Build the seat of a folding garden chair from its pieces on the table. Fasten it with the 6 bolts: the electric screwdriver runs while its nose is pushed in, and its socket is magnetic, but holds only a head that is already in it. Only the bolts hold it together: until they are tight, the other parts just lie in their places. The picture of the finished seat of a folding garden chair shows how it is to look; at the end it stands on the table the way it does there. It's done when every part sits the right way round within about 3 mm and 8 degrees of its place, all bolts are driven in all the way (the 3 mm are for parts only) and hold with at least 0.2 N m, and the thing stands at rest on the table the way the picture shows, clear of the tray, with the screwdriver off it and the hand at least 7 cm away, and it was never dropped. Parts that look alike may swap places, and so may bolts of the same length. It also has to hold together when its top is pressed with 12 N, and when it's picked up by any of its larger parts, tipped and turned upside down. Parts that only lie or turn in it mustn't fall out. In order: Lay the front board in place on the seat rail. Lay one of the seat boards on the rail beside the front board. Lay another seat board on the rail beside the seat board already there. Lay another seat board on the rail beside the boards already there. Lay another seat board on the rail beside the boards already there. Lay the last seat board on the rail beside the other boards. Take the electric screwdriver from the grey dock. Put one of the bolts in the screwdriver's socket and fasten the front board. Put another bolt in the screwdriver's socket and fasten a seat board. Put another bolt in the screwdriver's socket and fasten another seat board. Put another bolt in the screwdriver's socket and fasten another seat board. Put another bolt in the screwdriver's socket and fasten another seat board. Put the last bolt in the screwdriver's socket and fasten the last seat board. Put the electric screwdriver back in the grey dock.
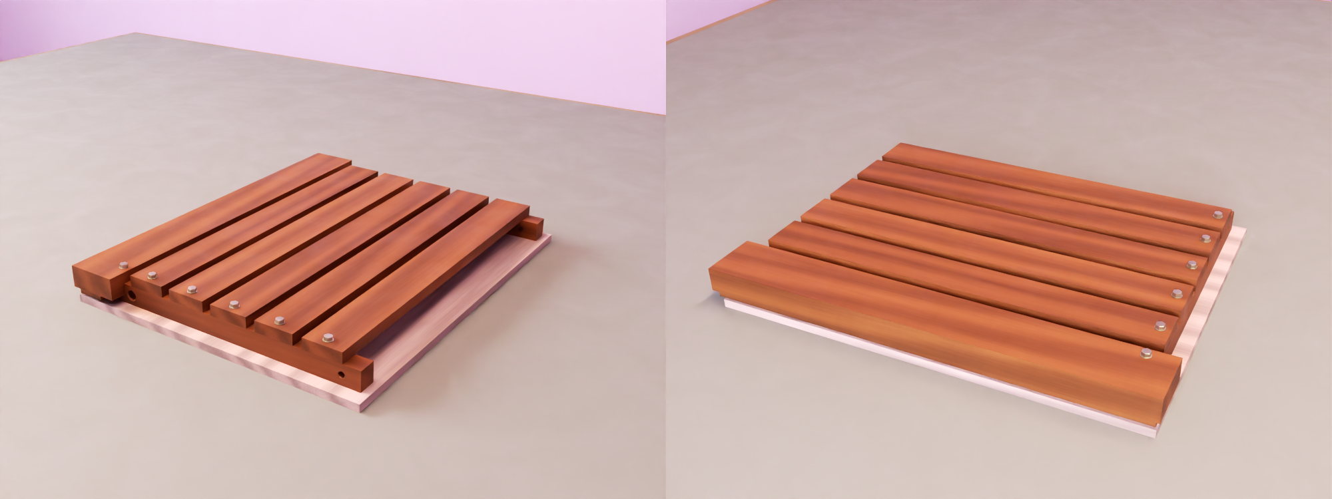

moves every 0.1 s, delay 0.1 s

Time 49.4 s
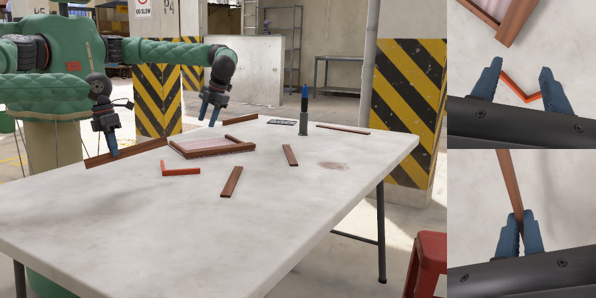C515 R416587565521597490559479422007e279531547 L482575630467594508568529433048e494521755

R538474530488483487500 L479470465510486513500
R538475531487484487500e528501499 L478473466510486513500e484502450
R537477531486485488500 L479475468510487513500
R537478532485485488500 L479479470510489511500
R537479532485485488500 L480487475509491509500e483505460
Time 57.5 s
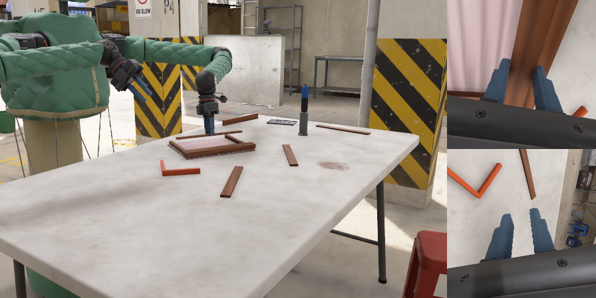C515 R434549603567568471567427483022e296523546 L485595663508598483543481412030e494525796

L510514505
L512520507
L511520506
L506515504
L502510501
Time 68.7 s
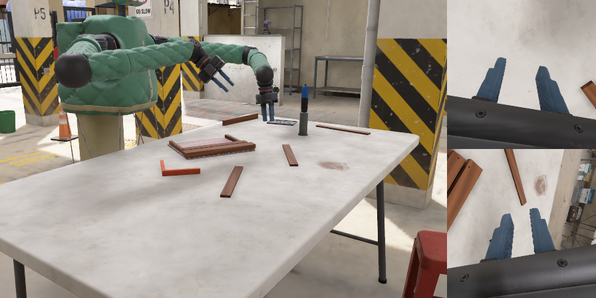C515 R509549667571568482569428494022e380524588 L555596737510598484556481419040e536525869

B506516506
hold
hold
hold
hold
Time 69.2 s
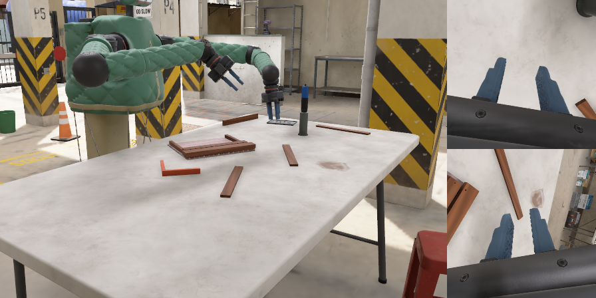C515 R516549674571568484569427496022e389524593 L561596746511598485558481421040e540525878

hold
hold
hold
hold
hold
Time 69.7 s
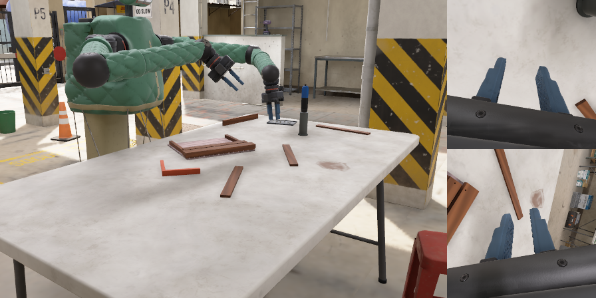C515 R516549674571568484569428496022e390524594 L561596746511598485558481421040e540525878

hold
hold
hold
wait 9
R500499500500500500526
R504502498500500502500
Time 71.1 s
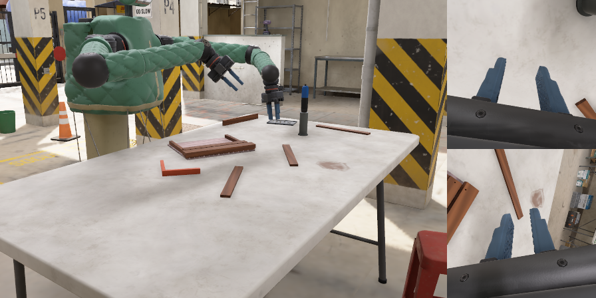C515 R516549674571568484569427496022e390524593 L561596745511598485558481420040e540525878

R509506494501500505500
R517511490501499508500
R523515486502499510500
R528521483502499513500
R531524481502499515500
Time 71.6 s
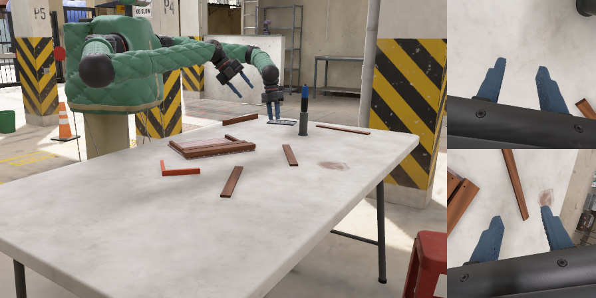C515 R525555669562577486578437495048e395524595 L561596745511598485558481420040e540525878

R531525480503499516500
R531525480503499516500e534502512
R530526479503499515500
R530527478502499515500
R530530478503499515500
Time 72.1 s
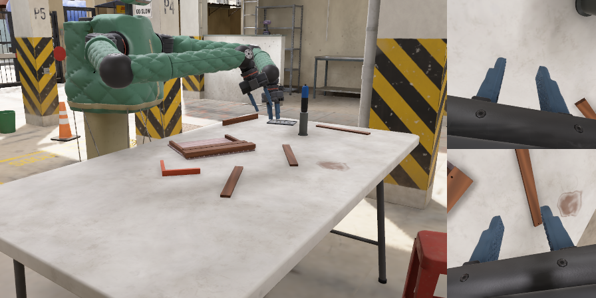C515 R542570658537592491592462494048e410525600 L561596745511598485558481420040e540524878

R532530479503499515500
R531531479503499515500
R530533480503498515500
R527532483502499513500
R523531487502499511500
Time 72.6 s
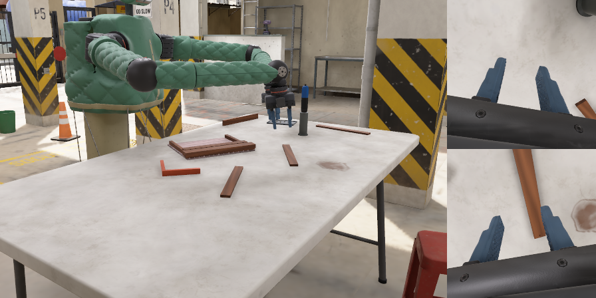C515 R559587646510599497599490495048e429529610 L561596745511598485558481420040e540524878

R516524491501499507500
R510519493500500505500
R504512496
R499507498
hold
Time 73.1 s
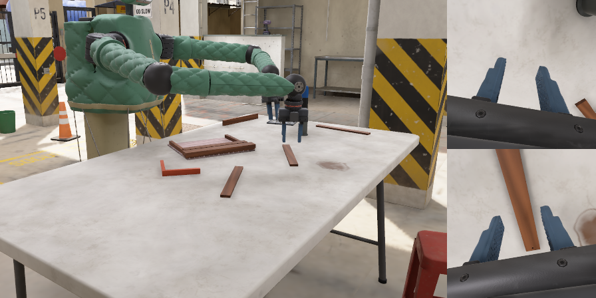C515 R566598642499600499600501495048e442533619 L561596746511598485558481420040e540524878

hold
R499499500
hold
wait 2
R499501502
R499506505
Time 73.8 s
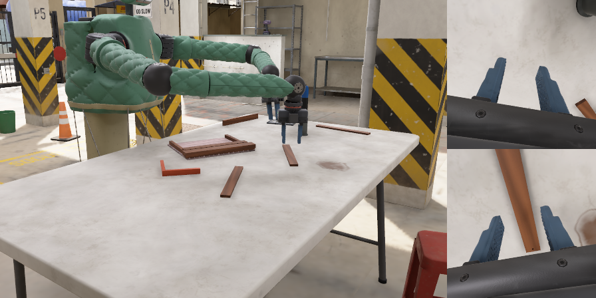C515 R566599642499600499600501495048e441534619 L561596746511598485558481421040e540524878

R499513510501499500500
R500519516
R500522517
R500520514
R499516508
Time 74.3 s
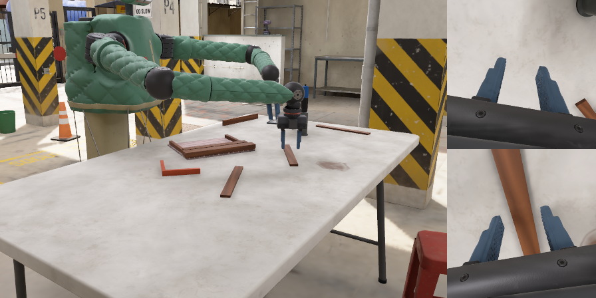C515 R566607648499600499600501496048e443538621 L561596746511598485558481420040e540524878

R498510503
R498506500
hold
hold
R499498500500500500475
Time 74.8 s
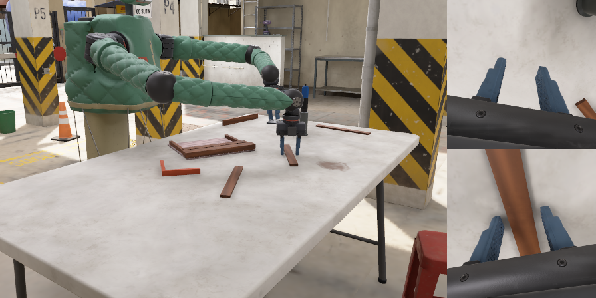C515 R566613650499600499600501496048e443541622 L561596746511598485558481420040e540524878

hold
hold
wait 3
R499499500500500500492
hold
hold
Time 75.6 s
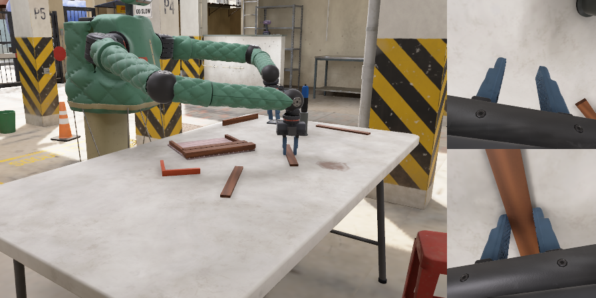C515 R566613650498600499600501496030e443541622 L561596746511598485558481420040e540524878

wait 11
R499498500
R499493500
R498487499
R496477499500498499500
R493468498500496499500
R488461497499491500500
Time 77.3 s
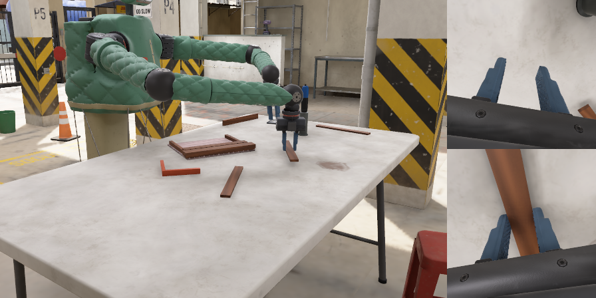C515 R565607650499600499600500498030e443538621 L561596746511598485558481420040e540524878

R482458498499486500500
R476460497499481500500
R472464496498477500500
R471468497498475500500
R470471498498474501500
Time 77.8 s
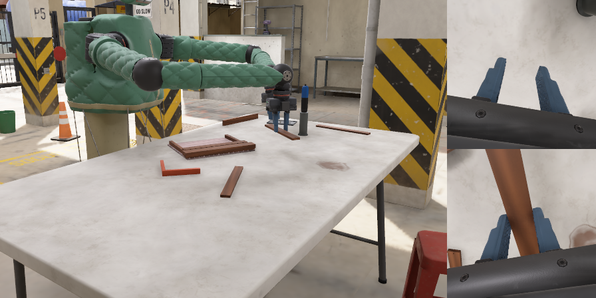C515 R555587648501600496596500530030e434529613 L561596746511598485558481421040e540524878

R469475499498474501500
R468478500497474501500
R468482501497474501500
R469485504498475501500
R469489506498475501500
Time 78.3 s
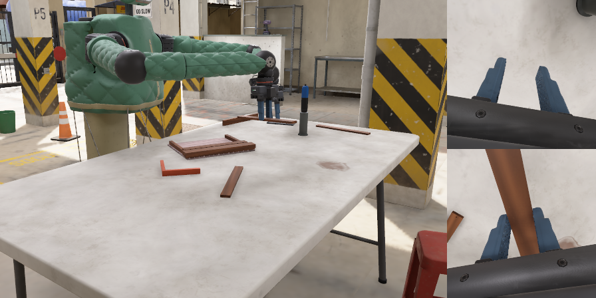C515 R539576648503600492571504570030e421522604 L561596746511598485558481420040e540524878

R468492507497474501500
R468496509497474502500
R469499512497475502500
R469503513497475502500
R469507514496475502500e488499496
